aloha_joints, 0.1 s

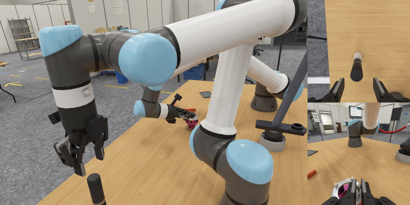R joints 43 56 54 38 97 -1, 378 15 102, -60 -72 -33, -76 65 -2, 9. L joints -57 -14 112 98 90 -57, 386 667 283, 1 0 -100, 0 -100 0, 56. Camera 34 938 586, 48 -79 -38, -87 -49 -8
[-0.991, -0.248, 1.953, 1.710, 1.567, -0.991, 0.65, 0.744, 0.970, 0.934, 0.670, 1.692, -0.024, 0.10]

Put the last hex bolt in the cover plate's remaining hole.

[-0.991, -0.248, 1.953, 1.710, 1.567, -0.991, 0.65, 0.745, 1.006, 0.899, 0.623, 1.693, -0.016, 0.08]
